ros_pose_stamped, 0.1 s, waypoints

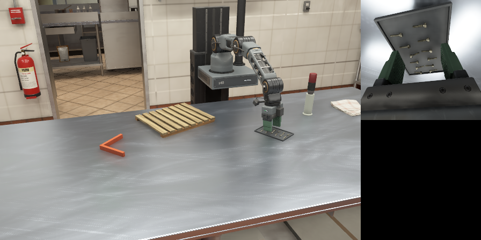R 703 2 32, 8 4 -100, -49 87 0, 64. Base. Camera 1879 -716 638, -89 22 -40, 25 97 -2
pose: {position: {x: 0.7030, y: 0.0019, z: 0.0324}, orientation: {x: -0.252, y: 0.967, z: 0.010, w: 0.046}}
gripper: {position: 0.0642}
base: {forward: 0.0000, left: 0.0000, turn_left: 0.000}

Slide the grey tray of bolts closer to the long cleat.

pose: {position: {x: 0.7095, y: 0.0057, z: 0.0227}, orientation: {x: -0.251, y: 0.967, z: 0.010, w: 0.050}}
base: {forward: 0.0007, left: 0.0000, turn_left: 0.000}
